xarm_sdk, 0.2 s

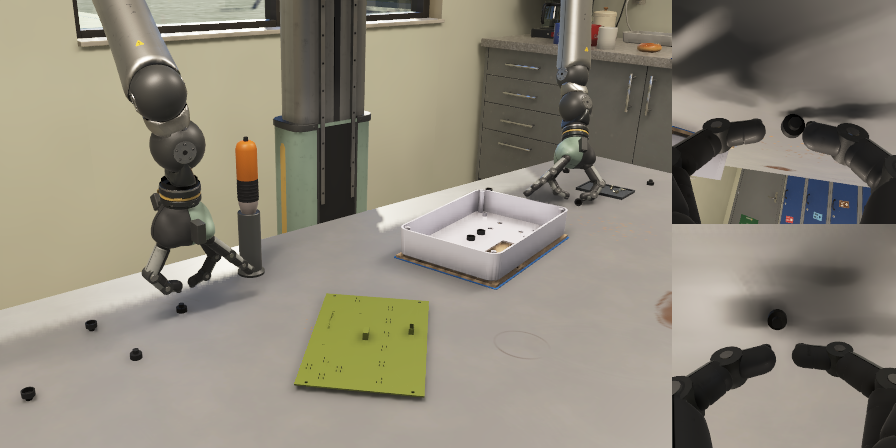R 273 -566 42, -9 2 -100, -4 100 2, 10, tips 0 -15 129, 23 103 129, 0 13 131, -23 103 129. L 342 372 12, 41 -46 -79, 62 77 -13, 24, tips 0 22 129, 23 -103 129, 0 -20 131, -23 -101 131. Base. Camera 1172 -986 514, -73 58 -35, 62 78 1
right.set_servo_cartesian([272.7, -565.9, 41.8, 178.8, -4.9, -177.4])
right.set_gripper_position(69)
right.move_thumb(0.0, -14.8, 129.1)
right.move_index(23.0, 102.6, 129.2)
right.move_middle(0.0, 13.1, 130.5)
right.move_ring(-23.0, 102.6, 129.2)
left.set_servo_cartesian([341.6, 371.7, 12.2, -170.7, 37.3, 146.9])
left.set_gripper_position(161)
left.move_thumb(0.0, 21.6, 128.6)
left.move_index(23.0, -102.5, 129.3)
left.move_middle(0.0, -20.0, 130.5)
left.move_ring(-23.0, -101.0, 130.7)
base.move(0.0, 0.0, 0.0)

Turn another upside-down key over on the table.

right.set_servo_cartesian([272.5, -566.1, 41.7, 178.8, -4.9, -177.4])
right.set_gripper_position(72)
right.move_thumb(0.0, -14.6, 128.5)
right.move_index(23.0, 102.7, 129.4)
right.move_middle(0.0, 13.3, 130.7)
right.move_ring(-23.0, 102.7, 129.4)
left.set_servo_cartesian([342.8, 372.7, 23.3, -171.6, 34.3, 146.4])
left.move_thumb(0.0, 22.1, 128.7)
left.move_index(23.0, -102.4, 129.5)
left.move_middle(0.0, -20.1, 130.4)
left.move_ring(-23.0, -103.0, 128.8)
base.move(0.1, 0.0, 0.0)
